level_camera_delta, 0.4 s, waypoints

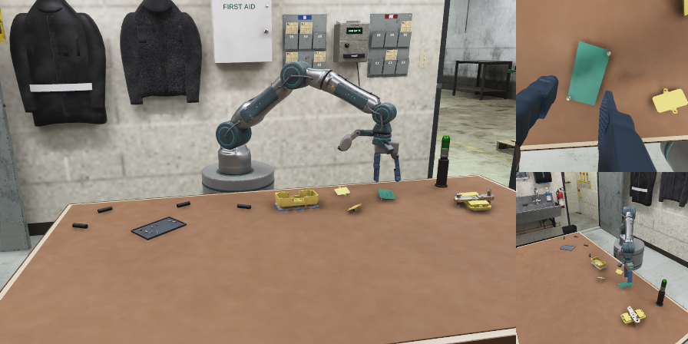R 450 484 1529, -2 100 1, -98 -3 19, 60. Base. Camera 550, -1 28 96, 100 2 0

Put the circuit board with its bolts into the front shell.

R500537484502498509500
